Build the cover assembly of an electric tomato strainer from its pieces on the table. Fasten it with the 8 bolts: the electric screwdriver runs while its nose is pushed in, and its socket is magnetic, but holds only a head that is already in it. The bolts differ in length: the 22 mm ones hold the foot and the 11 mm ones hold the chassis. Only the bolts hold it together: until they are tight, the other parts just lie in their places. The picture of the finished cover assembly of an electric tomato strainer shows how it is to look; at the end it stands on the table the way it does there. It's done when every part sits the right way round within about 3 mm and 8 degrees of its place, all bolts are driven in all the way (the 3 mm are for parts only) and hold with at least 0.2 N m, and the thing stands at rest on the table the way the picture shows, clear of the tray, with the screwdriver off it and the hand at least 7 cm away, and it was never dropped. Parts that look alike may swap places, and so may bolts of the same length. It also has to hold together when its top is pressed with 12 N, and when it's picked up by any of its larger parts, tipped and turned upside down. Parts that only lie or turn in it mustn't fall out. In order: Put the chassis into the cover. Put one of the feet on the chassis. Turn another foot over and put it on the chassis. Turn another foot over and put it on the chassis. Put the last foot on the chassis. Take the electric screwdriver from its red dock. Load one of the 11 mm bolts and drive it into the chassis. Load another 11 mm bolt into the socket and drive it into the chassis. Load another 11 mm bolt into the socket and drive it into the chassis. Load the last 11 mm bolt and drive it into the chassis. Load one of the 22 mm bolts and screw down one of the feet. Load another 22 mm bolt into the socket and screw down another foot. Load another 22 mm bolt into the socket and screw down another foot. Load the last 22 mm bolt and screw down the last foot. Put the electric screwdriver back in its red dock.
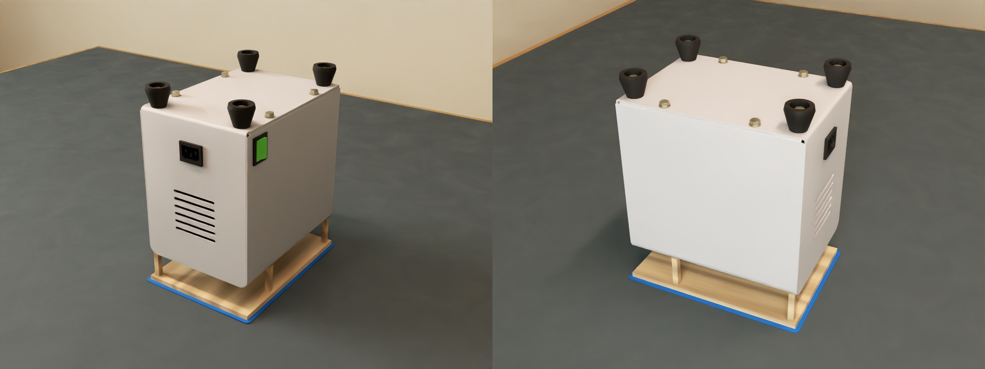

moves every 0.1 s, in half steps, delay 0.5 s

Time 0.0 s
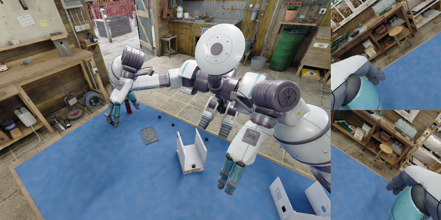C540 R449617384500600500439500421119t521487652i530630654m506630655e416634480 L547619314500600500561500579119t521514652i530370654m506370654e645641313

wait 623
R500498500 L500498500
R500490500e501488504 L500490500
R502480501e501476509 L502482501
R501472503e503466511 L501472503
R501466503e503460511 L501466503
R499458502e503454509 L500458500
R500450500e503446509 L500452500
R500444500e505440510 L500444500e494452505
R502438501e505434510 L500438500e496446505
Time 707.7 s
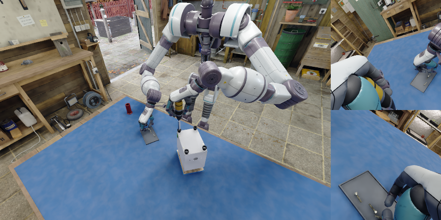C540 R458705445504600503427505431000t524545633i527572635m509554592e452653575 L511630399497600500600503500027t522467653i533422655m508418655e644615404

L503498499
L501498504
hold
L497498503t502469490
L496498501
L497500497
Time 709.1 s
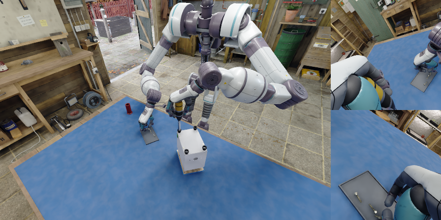C540 R458705445504600503427505431000t524545633i527572635m509554592e452653575 L511631398497600500600503500027t521467653i533422655m508418655e644615405

hold
hold
hold
Lt502469490
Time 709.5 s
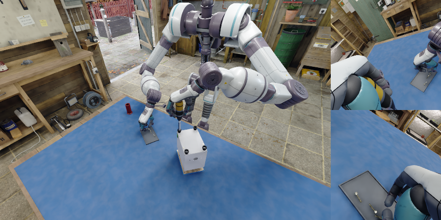C540 R458705445504600503427505431000t524545633i527572635m509554592e452653575 L511631398497600500600503500027t521467653i533422654m508418654e645615405

Lm500519492
hold
hold
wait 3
Lt502470490
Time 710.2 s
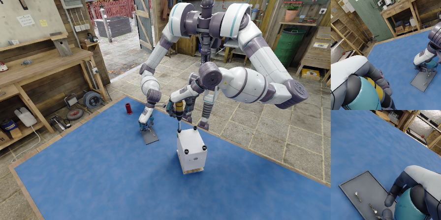C540 R458705445504600503427505431000t524545633i527572635m509554592e452653575 L511631398497600500600503500027t521467653i533422655m508418654e645615405

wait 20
L501498503
L503498503
L503498503
L499498502
L496498501
L494500498
L497500495
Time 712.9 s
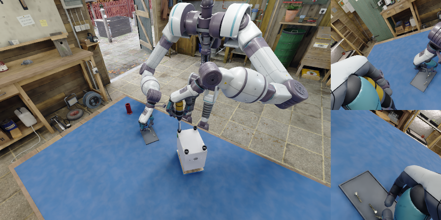C540 R458705445504600503427505431000t524545633i527572635m509554592e452653575 L511631398497600500600503500027t522467653i533422655m509418654e645615405

L503498497
L506498500
hold
L499500502
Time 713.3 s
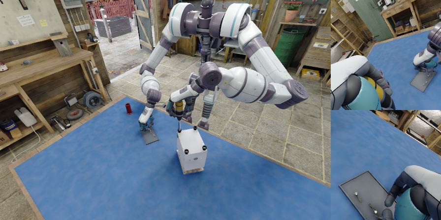C540 R458705445504600503427505431000t524545633i527572635m509554592e452653575 L511631399497600500600503500027t522467653i533422655m509418654e644615405

hold
hold
hold
L500498500
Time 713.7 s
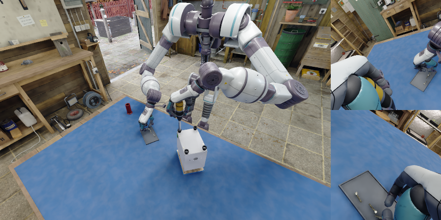C540 R458705445504600503427505431000t524545633i527572635m509554592e452653575 L511631398497600500600503500027t522467653i533422654m509418654e645615405

hold
hold
hold
hold
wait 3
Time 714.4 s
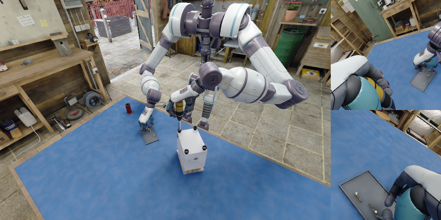C540 R458705445504600503427505431000t524545633i527572635m509554592e452653575 L511631398497600500600503500027t522467653i533422655m509418654e645615405

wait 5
Lt502470490
Lm499520491
hold
hold
hold
Lt502469490
hold
hold
L500502500
L500504500
L500506500t502470490
L500508500
Lt502469490
L500506500
L500506500
hold
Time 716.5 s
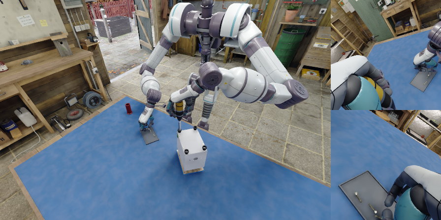C540 R458705445504600503427505431000t524545633i527572635m509554592e452653575 L511631398497600500600503500027t522467653i533422654m509418654e645615405

L500506500
hold
hold
hold
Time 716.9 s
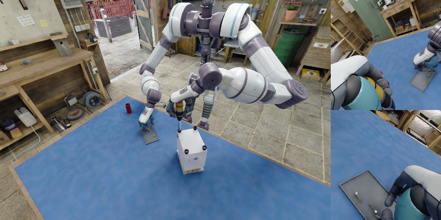C540 R458705445504600503427505431000t524545633i527572635m509554592e452653575 L511631398497600500600503500027t522467653i533422654m509418654e645615405

hold
L500506500
hold
L500508500
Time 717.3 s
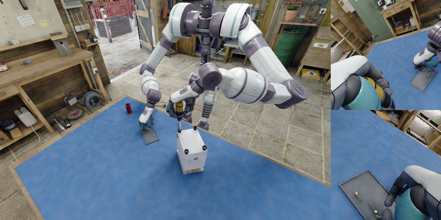C540 R458705445504600503427505431000t524545633i527572635m509554592e452653575 L511632398497600500600503500027t522467653i533422654m509418654e645615405

hold
L500506500
L500506500
hold
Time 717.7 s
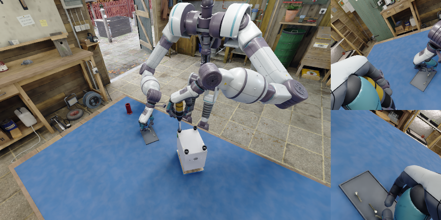C540 R458705445504600503427505431000t524545633i527572635m509554592e452653575 L511632398497600500600503500027t522467653i533422654m509418654e645615405

L500508500
hold
hold
hold
